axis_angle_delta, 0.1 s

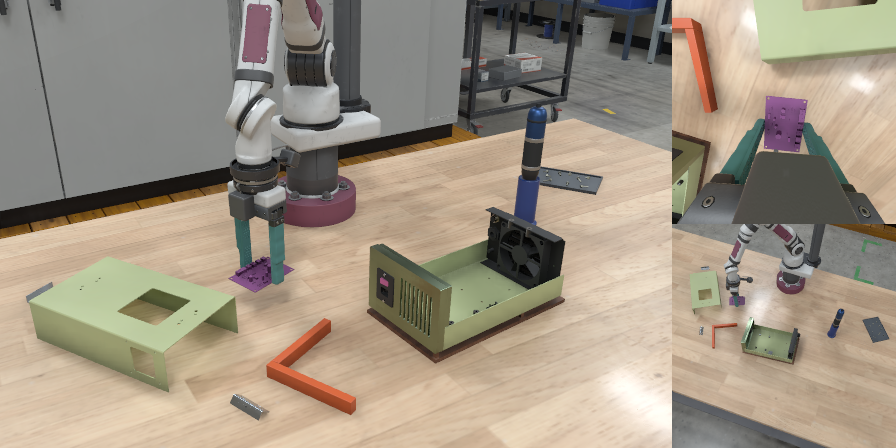R 262 -225 58, 0 1 -100, -93 -36 -1, 56. Camera 1120 -579 583, -78 44 -44, 49 87 0

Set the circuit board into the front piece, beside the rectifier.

position: 1.5 1.2 1.2; rotation: 0.10 -0.06 -0.99 9.5; gripper: 4.8
